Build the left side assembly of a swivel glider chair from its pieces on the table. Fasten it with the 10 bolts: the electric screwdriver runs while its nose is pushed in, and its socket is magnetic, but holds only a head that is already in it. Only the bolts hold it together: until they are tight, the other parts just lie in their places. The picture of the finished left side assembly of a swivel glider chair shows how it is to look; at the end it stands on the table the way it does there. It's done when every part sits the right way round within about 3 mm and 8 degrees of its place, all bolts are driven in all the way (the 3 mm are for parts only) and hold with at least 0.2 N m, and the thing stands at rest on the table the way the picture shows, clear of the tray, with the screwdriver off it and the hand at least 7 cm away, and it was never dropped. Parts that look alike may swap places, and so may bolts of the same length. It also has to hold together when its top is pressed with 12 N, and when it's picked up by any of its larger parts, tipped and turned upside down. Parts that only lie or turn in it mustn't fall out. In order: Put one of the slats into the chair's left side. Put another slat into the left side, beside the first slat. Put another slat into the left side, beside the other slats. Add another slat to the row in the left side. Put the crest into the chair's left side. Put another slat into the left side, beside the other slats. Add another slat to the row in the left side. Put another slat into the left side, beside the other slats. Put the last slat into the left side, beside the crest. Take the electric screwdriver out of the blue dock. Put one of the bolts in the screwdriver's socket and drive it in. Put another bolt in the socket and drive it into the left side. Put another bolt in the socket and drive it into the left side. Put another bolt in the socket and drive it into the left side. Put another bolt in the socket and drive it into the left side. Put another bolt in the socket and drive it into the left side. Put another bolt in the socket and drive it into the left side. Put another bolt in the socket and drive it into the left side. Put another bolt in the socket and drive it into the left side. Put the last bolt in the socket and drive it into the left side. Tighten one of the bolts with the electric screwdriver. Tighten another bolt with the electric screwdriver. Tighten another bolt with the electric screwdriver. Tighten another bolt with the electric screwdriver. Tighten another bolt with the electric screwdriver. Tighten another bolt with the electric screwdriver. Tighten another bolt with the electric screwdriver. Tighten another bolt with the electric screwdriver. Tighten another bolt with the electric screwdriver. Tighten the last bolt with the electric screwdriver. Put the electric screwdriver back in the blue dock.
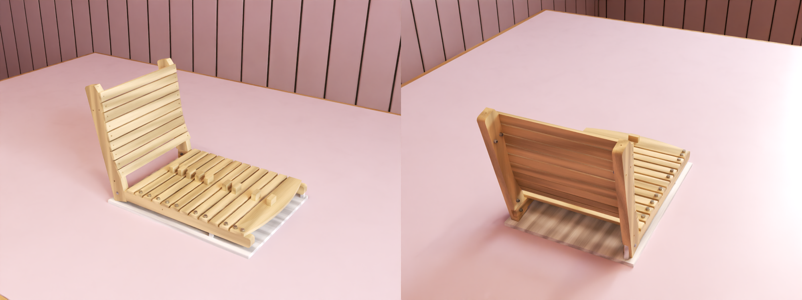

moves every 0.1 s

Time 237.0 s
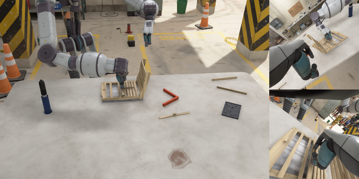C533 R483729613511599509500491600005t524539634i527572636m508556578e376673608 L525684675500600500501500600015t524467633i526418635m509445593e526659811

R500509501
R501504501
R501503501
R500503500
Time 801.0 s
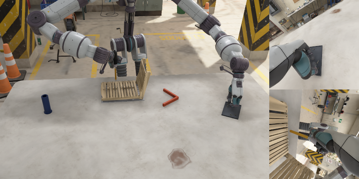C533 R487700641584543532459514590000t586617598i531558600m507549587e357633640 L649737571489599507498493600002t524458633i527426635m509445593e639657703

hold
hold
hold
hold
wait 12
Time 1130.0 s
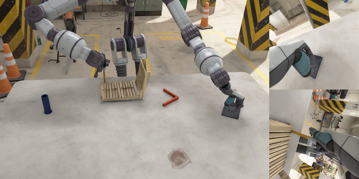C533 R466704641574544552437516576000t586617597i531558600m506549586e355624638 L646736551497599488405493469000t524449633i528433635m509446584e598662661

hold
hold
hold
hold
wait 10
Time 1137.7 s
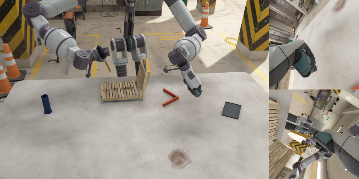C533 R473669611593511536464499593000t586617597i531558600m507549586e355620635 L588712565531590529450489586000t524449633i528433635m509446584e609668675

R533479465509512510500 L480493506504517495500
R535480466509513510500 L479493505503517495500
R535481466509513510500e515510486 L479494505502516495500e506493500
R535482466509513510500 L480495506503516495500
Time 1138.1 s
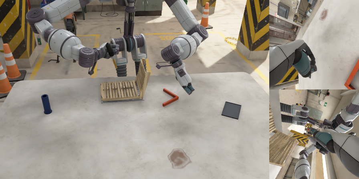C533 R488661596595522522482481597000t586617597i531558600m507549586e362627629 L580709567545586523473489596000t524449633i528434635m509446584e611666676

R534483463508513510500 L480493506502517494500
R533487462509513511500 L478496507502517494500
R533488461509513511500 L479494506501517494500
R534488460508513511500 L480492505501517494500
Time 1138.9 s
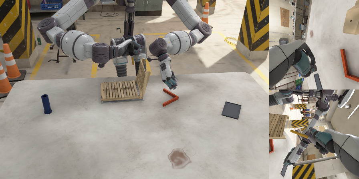C533 R517651561588547499524458587000t586617597i531558600m507549586e383634611 L563703572567574496521486597000t524449633i528434635m509446584e617661676

R528496470504508506500 L480492506499517494500
R525500477503506505500 L480493506499517494500
R516507489 L480492506498517495500
R507511498 L481493507498517495500
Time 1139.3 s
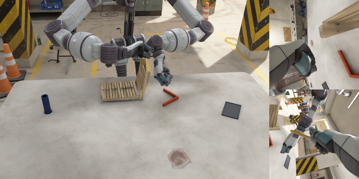C533 R527651551585553496533454583000t586617597i531558600m507549586e394636604 L555699573570568479541486590000t524449633i528434635m509446584e620658676

R501509502 L480493507497517494500e509490501
L479492506497517495500
L479491506497517495500
R500502500 L479493508497517495500
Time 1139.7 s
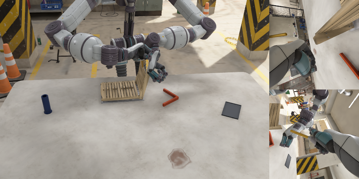C533 R527654552585553494534455583000t586617597i531558600m507549586e394636605 L545695575567560455564485575000t524449633i528434635m509446584e623654677

L479492507496517496500
L477490507496517496500
L475489507495517496500e507489497
L473490506495517496500
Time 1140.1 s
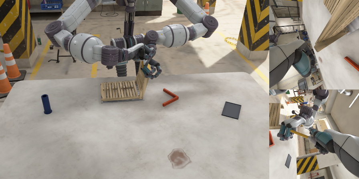C533 R528654551585553494534455583000t586617597i531558600m507549586e394637605 L534691578557552436580484558000t524449633i528434635m509446584e626651676

L472489505495517497500
L471485504495517497500
L472485505496514498500
L474486503497510499500
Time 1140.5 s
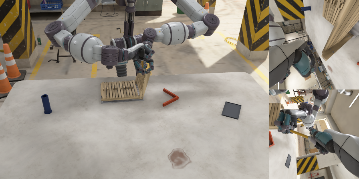C533 R527654551585553494534455583000t586617597i531558600m507549586e394637605 L523685579543545422590483540000t524449633i528434635m509446584e627647674

L481487499
L488488496
L494492496e497493491
L499496497500500500500
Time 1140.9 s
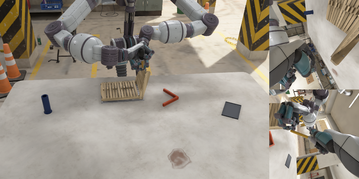C533 R527654551585553494534455583000t586617597i531558600m507549586e394637605 L515680578538543418592484535000t524449633i528434635m509446584e625645669

L501497498
L501498499
R500499501
hold
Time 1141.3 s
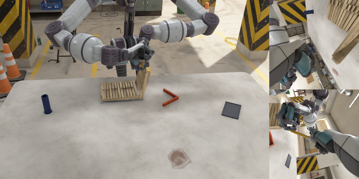C533 R528654552585553494534455583000t586617597i531558600m507549586e394637605 L515679578538543418592484535000t524449633i528434635m509446584e625644669

hold
hold
L500500500
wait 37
L499498499
L498495498501499502500
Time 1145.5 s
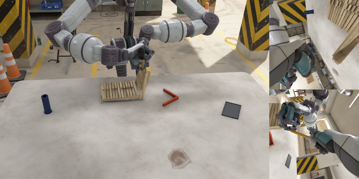C533 R528654552585553494534455583000t586617597i531558600m507549586e394637605 L515678577538543418592484535000t524449633i528434635m509446584e625644669

L498495498
L500496498
L501496498
L501497498
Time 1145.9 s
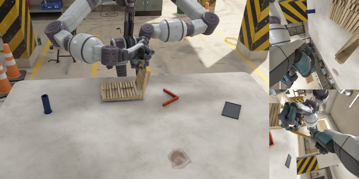C533 R527654552585553494534455583000t586617597i531558600m507549586e394637605 L515677576538544419592485536000t524449633i528434635m509446584e624643668

L499497498
L498497498
L500497498
L502497498
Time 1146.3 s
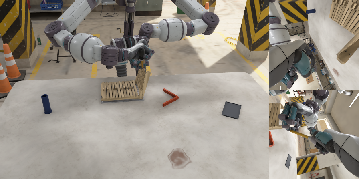C533 R527654551585553495534455583000t586617597i531558600m507549586e394636605 L515676576538544419592485535000t524450633i528433635m509446584e624643667

L502498497
L500499497t500497499i501503499m500500499
L500500497m500499498
hold
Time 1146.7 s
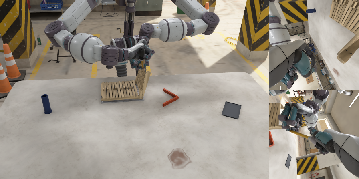C533 R527654551584553495534455583000t586617597i531558600m507549586e394636605 L515676575538544419592485535000t525450633i528434635m509445583e624642667

L501500498501500500500i500503498m500499498
L501499498503499501500t500496498
L501498498507497502500
L501497498511496503500t500497499i501502499
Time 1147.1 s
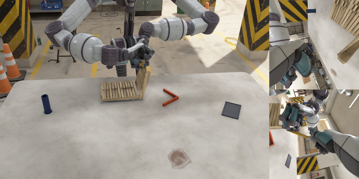C533 R528654551585553494533455583000t586617598i531558600m507549586e394636605 L515676575539551423592484537000t525450633i528434635m509444581e623641666

L499496498513496504500m500501501
L498495498514496505500m500501502
L498494498511497504500
R500500501 L499494498507498502500e497489491
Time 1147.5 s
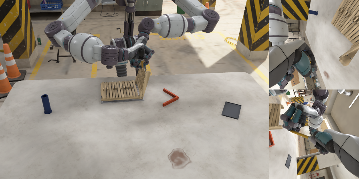C533 R527654551584553495533455583000t586617597i531558600m507549586e394636605 L514675575540565435591483538000t525450633i528433635m509445583e622637661

L499494498m500500501
L498494498t499497498i500503499
Li500504498m500500499
L500497498t499495497m500499498
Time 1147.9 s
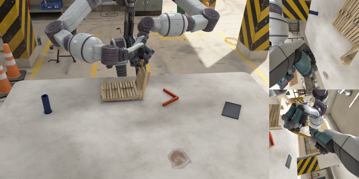C533 R527653551584554495533455583000t586617597i531558600m507549586e394636604 L514674574540566436591482538000t526449633i528435634m509445583e621635660

Li500503499m500499497
L500497499t499497498i500501500
Lm500501501
hold
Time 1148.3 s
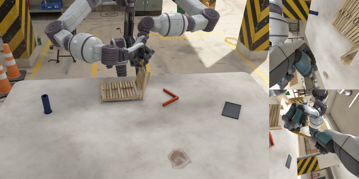C533 R527653551584554496533455583000t586617597i531558600m507549586e394636604 L514674574540566436591482538000t526449633i528436634m509445582e621635660

Lm500500502
hold
Lm500500501
L500498499
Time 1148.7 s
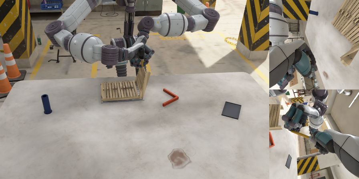C533 R527653551584554496533455583000t586617597i531558600m507549586e394636604 L514674574540566436591482538000t526449633i528436634m509445583e621635660

L500500500t498497498
L501502501m500500499
L502502502t498498499i500499501
L502502503m500500501
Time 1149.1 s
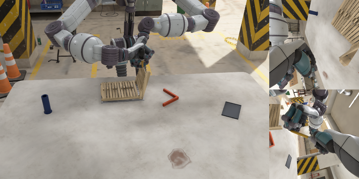C533 R527654551584554495533455583000t586617597i531558600m507549586e394636604 L514675575540566436591482538000t526449633i528435634m509445583e622635660

L501503503t498499499m500500502
L500504503m500500503
L499506506m500500503
L500509509m500500503
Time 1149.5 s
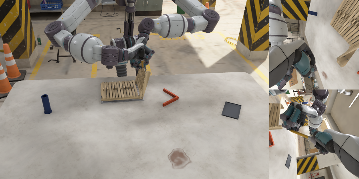C533 R527654552585553495534455583000t586617597i531558600m507549586e394637605 L514677577540566436591482538000t524449633i528434635m509445586e622637661

L500508508
L500504503t500499500m500500502
L500501500500499500500
Lm500500502
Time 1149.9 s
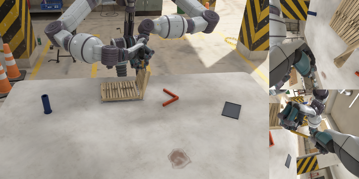C533 R528654552585553494534455583000t586617597i531558600m507549586e394637605 L515679578540566436591482539000t524449633i528434635m509445589e622638663

hold
hold
hold
L501501502t500501500i499499500m500500501
L501503503m500500502
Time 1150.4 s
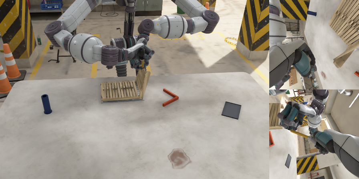C533 R528654552585553494534455583000t586617597i531558600m507549586e394637605 L515679579540566437590482539000t524449633i528434635m509445590e622639663

L500503505t500505500i499495500m500500502
L499502507t500508500i499492500m500500502
L499501505
hold
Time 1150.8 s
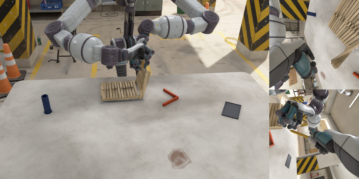C533 R528654552585553494534455583000t586617597i531558600m507549586e394637605 L515680581540566437590482539000t524456633i527427635m509446593e622640664

hold
hold
hold
hold
hold
hold
hold
hold
L500500501
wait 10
R500498499 L499500501
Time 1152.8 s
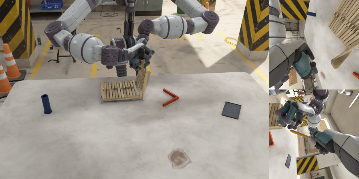C533 R527654552585553494534455583000t586617597i531558600m507549586e394637605 L515680581540566437590482539002t524458633i527426635m509445593e622640664

R499495497 L498499504
R496491498500499500500 L501498509t501503500i500497500
R491489501499498500500 L506495515500499501500t500506500i499494500e509497507
R484493511497495499500 L518493519501498502500t500509500i499491500
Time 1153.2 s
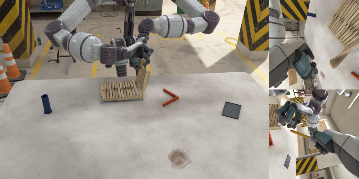C533 R526651551585552495532455583000t586617597i531558600m507549586e393635605 L515679585540566437590483539006t524460633i526423635m509445593e624640665

R476501526494491498500 L535490518503496504500t500507500
R473509536493489498500e475494515 L546491518504494506500
R473510541493487497500 L550492518504492506500
R473510543492486497500 L550493517504492507500
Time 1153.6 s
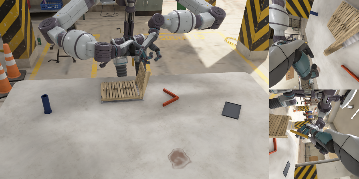C533 R515653565587549503517463591000t586617597i531558600m507549586e383633611 L533675593540572443588488546016t524467633i526416635m509445593e638636680

R473512543492485497500 L549495516505491507500e533487542
R473511542492485497500 L549494514505490507500
R472512541492485497500 L551493513506490508500
R473513541491484497500 L552495513506490509500
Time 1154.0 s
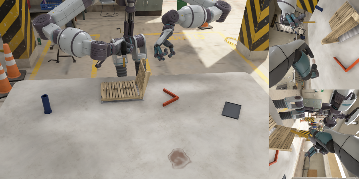C533 R503658584588545515496475597000t586617597i531558600m507549586e373630618 L554673599538581454582494557016t524467633i526416635m509445593e652631699

R475515544491484497500 L552497513506490509500
R476517545492485497500 L552500514506489509500e520482547
R475519542492485497500 L553500514506489509500
R474519540492485497500 L553500515506489509500
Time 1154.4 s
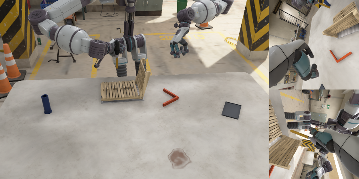C533 R492665603587542527475490596000t586617597i531558600m507549586e365625625 L577672606532589467573499569016t524467633i526416635m509445593e661623720

R474521540492485498500 L552501517506489509500
R473521538492486498500 L552501517505489509500
R472521537492486498500 L553502516505490509500e508480542
R472523536492487498500 L553503517506490509500
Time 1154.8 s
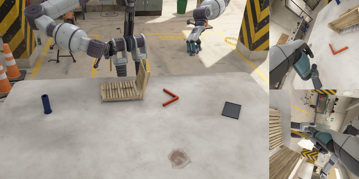C533 R480674620582542539455503590000t586617597i531558600m507549586e358619630 L599674614523595479561503579016t524467633i526416635m509445593e665615740

R472525535493488498500 L552501517506490508500
R473527533493489499500 L552501516506490508500
R475529531494489499500 L552504515505490508500
R479529525495491499500 L553507514505491508500
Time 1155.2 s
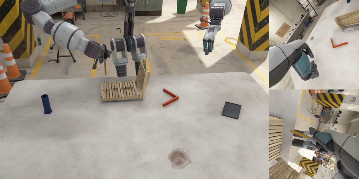C533 R469686635577542548442514580000t586617597i531558600m507549586e353613635 L622675621513599490548503588016t524467633i526416635m509445593e666609755

R482528519496494500500 L553509514505492507500
R488524511 L552510514504492506500
R493518505 L548512513504493506500e499492513
R497513501 L543513511503494505500
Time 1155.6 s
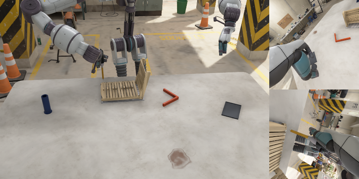C533 R463697641575543551438517577000t586617597i531558600m507549586e352613637 L644679628503600497537501593016t524467633i526416635m509445593e666606763

R499507500 L538512509502496503500
R499503500 L531512510502497501500
R499502499 L523508509
L514506507
